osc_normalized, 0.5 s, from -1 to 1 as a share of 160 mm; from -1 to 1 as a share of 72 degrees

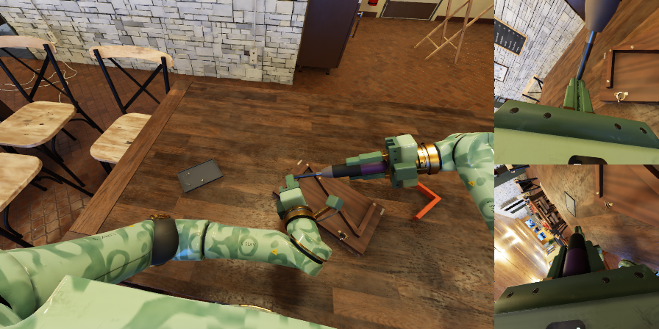R 465 -195 989, 1 88 -47, -31 -44 -84, 33. L 453 -55 919, 95 13 -30, -21 -45 -87, 2. Base. Camera 131 12 1393, 60 10 -79, 16 -99 0

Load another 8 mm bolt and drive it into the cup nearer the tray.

[-0.003, 0.006, 0.000, 0.000, 0.000, 0.000, 0.59, 0.003, 0.001, 0.002, 0.001, 0.001, 0.002, 0.64, 0.000, 0.000, 0.000]
